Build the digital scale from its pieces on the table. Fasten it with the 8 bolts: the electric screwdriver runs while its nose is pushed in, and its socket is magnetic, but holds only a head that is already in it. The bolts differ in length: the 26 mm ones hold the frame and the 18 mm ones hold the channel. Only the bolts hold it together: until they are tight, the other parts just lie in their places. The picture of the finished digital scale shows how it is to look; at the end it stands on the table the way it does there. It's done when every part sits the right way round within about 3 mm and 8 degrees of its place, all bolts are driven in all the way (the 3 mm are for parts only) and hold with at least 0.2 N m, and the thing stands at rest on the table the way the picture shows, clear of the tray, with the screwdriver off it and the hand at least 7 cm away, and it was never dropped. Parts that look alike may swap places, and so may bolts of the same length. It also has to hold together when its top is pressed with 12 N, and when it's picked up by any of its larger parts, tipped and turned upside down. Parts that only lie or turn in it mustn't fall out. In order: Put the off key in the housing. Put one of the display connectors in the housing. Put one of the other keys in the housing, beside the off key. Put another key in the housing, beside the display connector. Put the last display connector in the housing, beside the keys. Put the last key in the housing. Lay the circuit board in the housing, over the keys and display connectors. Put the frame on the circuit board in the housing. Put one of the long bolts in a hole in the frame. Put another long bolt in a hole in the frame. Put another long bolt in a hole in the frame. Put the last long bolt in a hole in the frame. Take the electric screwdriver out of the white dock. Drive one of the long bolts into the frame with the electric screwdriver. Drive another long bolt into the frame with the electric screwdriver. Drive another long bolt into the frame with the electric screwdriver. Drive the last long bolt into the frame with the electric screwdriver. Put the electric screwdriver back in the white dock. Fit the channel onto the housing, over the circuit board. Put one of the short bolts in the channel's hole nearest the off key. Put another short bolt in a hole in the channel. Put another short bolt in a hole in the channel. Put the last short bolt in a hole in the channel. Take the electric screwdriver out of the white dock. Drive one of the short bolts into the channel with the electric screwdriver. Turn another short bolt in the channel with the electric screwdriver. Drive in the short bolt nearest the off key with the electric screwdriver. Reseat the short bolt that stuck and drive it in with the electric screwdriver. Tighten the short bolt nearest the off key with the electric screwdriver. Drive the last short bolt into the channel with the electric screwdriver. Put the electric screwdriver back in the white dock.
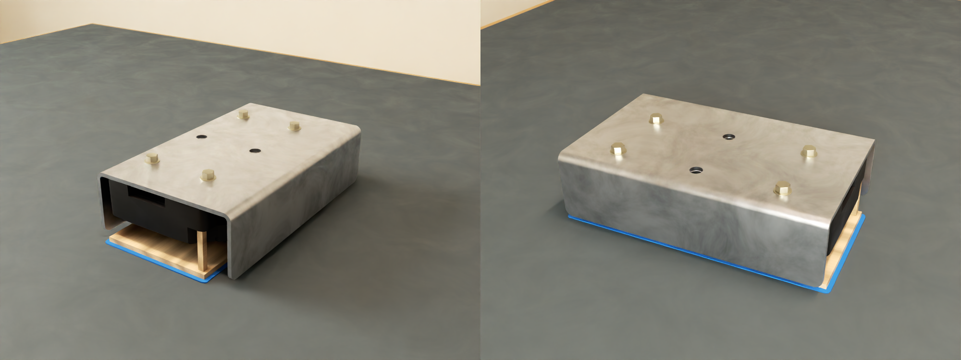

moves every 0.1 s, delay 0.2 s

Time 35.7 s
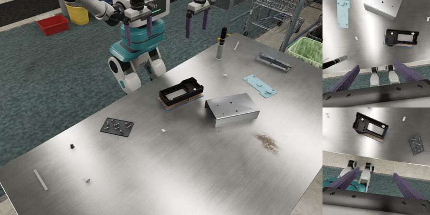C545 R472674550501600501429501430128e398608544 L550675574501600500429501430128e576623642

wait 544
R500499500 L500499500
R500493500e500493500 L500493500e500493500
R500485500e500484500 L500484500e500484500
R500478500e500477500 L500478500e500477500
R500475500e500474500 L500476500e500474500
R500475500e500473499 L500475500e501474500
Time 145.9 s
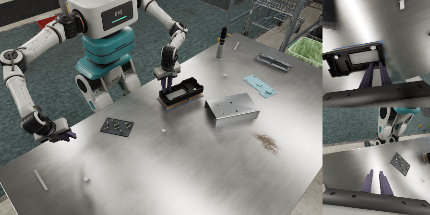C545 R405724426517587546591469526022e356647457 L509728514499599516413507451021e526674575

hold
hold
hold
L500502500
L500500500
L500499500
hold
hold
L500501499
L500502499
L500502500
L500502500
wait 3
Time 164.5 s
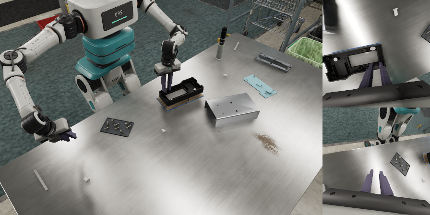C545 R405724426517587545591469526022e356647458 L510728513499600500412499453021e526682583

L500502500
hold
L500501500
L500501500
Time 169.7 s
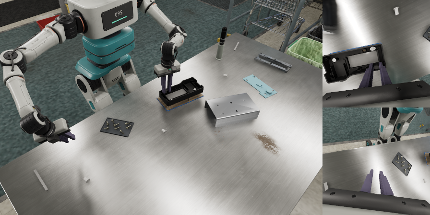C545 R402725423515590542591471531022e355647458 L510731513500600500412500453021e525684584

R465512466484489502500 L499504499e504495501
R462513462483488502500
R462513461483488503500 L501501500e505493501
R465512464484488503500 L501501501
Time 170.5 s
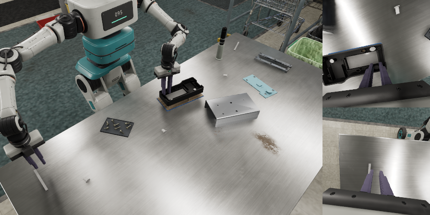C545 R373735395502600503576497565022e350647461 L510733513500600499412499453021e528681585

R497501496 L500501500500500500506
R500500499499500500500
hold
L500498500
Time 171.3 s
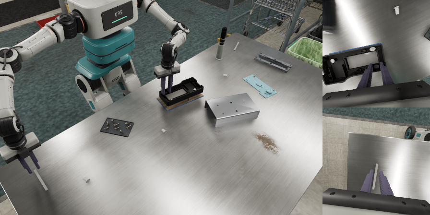C545 R371735392500600499574501567022e349647461 L510730513500600499412499453027e530678585

L499473501e509475497
L499476500e507478497
L500482500e505483497
L500489500
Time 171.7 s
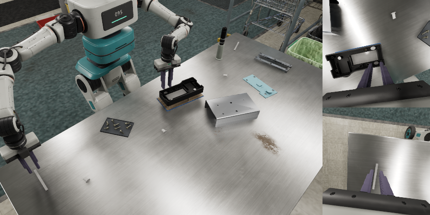C545 R371735392500600499574501567022e349647461 L509720514500600499411499453027e534668584

R500500500
L500499500
hold
hold
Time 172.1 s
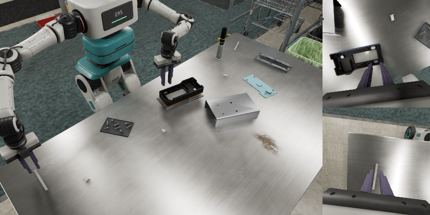C545 R371735392500600499574501567022e349647461 L509717514499600499412499453027e534665583

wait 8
R500503500
R501507500
R501513499
R500518499
R500519500
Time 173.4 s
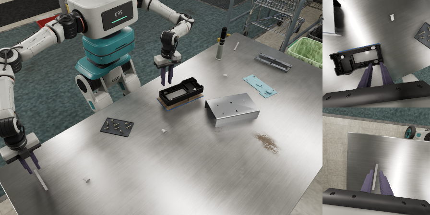C545 R371737392500600499574501567022e350648460 L509717514499600499411499453027e534665583

R500516499
R500510499
R500505500500500500485
hold
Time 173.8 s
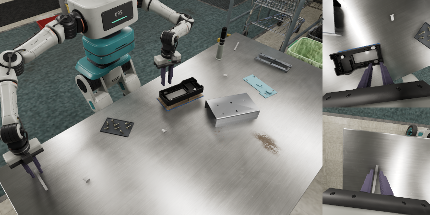C545 R371745392500600499574501567022e353650459 L509717514499600499411499453027e534665583

hold
hold
hold
hold
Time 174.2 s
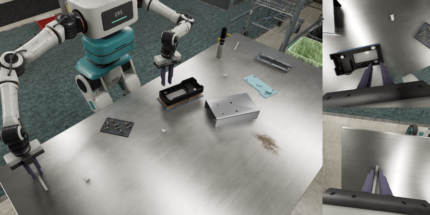C545 R371746392500600499574501567009e353650459 L509717514499600499412499453027e534665583

R500501500500500500497
hold
R500500500
R500497500
R500493500
R500488500
R500483500
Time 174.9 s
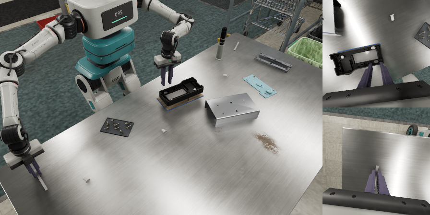C545 R371744392500600499574501567008e352650459 L509717514499600499412499453027e534665583

R500483500
R500487500
R500493500
hold
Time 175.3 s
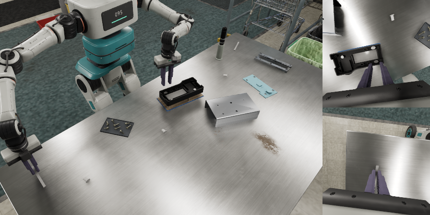C545 R371738392500600499574501567008e350648460 L509717514499600499412499453027e534665583

hold
hold
Re498508502
hold
hold
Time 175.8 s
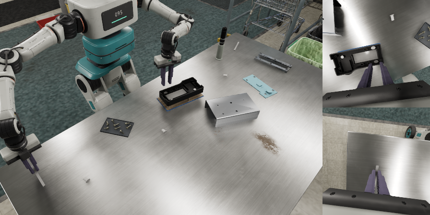C545 R371737392500600499574501567008e350649461 L509717514500600499412499453027e534666583

hold
hold
hold
R501500501
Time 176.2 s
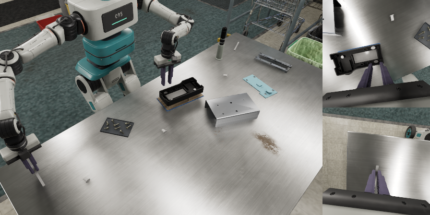C545 R371737392500600499574501567008e349650461 L509717514499600499412499453027e534666583

R504499504501499499500
R509498507502499499500
R518497512505498498500
R527495517507497497500
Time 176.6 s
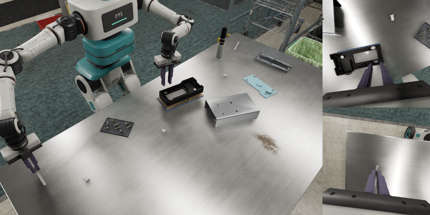C545 R373737393501600500573499568008e349649461 L509717514499600499412499453027e534666583

R534494524508496496500
R539493529510495496500
R541492531511495495500
R542491531511495495500
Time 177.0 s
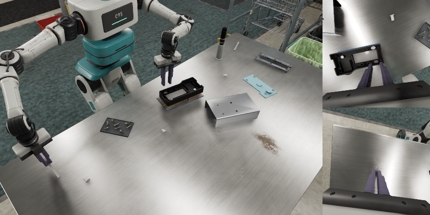C545 R387734404506599513569487571008e351650460 L509717514499600499412499453027e534666583

R542490531510495495500
R544490530510495494500
R543490530511495494500
R543490530511495494500
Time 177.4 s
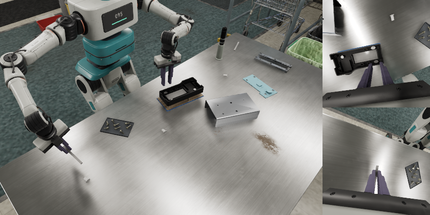C545 R406730417512595528561471573008e356651458 L509717514499600499412499453027e534666583

R543490531510495494500
R542490532510495493500e515501494 L500500499500500500497
R540490531510496493500 L498498495499498501507
R540490530510496493500 L495495489496494502505e500495498
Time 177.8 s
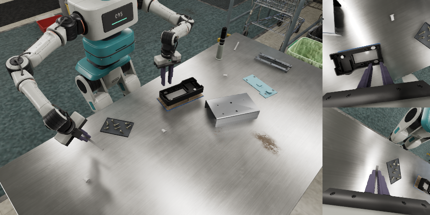C545 R425725431517588544552454572008e363652455 L509717513499600499412499453027e534666583

R540491530510496493500 L490492481493489504500
R541491530510496493500 L486489474491485506504
R541491530510496493500 L482485465489481508500
R542490531510496492500 L480482458486477509500
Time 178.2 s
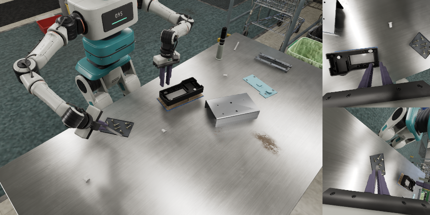C545 R443721445522578558542439567008e371655452 L505713506495599490420489441019e533666581

R541489531509497492500 L478481456486476511500
R540489530509497492500 L478481457487477512500
R541489530509497492500 L480485460488480512500e491506490
R541489530509497492500e525508499 L483491465490484510503
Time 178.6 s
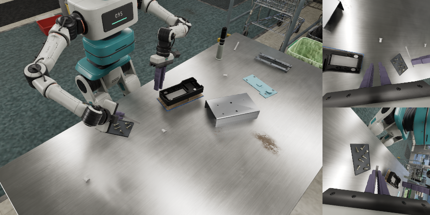C545 R461716459527566570531425559008e381659451 L496705487487594467449465421019e529668575

R536489526508498493500 L487498474493489508500
R529491521507498494500 L491502482495493505500
R520495516505498495500 L495505489497497502495
R513497510503499497500 L498505494
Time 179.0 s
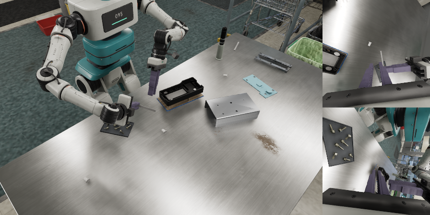C545 R477711471530554579520416550008e392662451 L490703474483587454469451418022e525671572

R507498505502500498500 L500504498500500500500
L500502500500500500505
hold
hold
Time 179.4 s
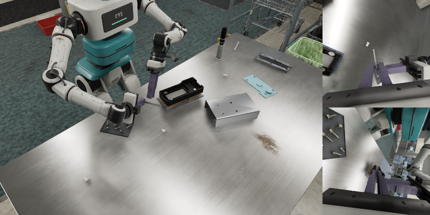C545 R481711474531550581517414547008e394664452 L490705473483587454470450419017e524672571

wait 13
L498504498
L497508496499500500500
L497512494
L497512494
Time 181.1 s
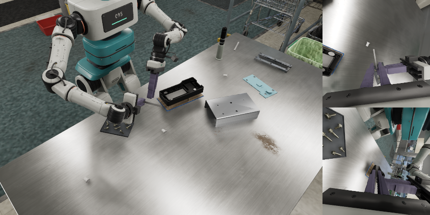C545 R481711474531550581517414547008e394664452 L489706472483587453470450419017e524673571

L498509496
L499505498499499500483
L499502499
L500500500500500500500
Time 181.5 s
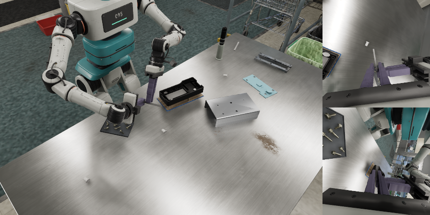C545 R481711474531550581517414547008e394664452 L488710470483586453470450419017e522675571

hold
hold
L500500500
hold
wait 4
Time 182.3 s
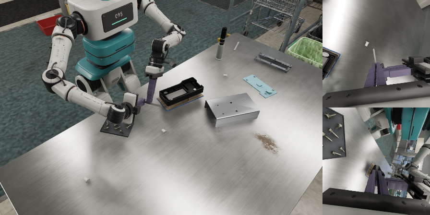C545 R481710474531550581517413547008e394664452 L488711470483586452470449419004e522675571

hold
hold
Le484521497
hold
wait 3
